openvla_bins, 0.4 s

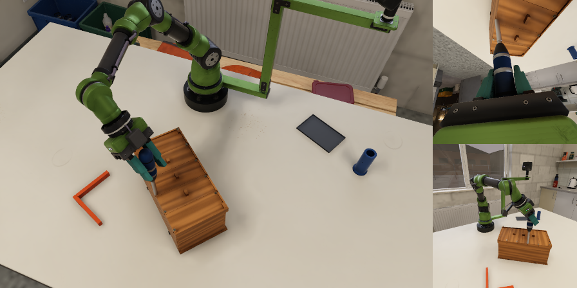R -150 60 840, 50 75 44, 59 -66 47, 38. Camera 1014, 1 -58 -82

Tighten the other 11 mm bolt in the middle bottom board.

112 118 132 111 150 112 77
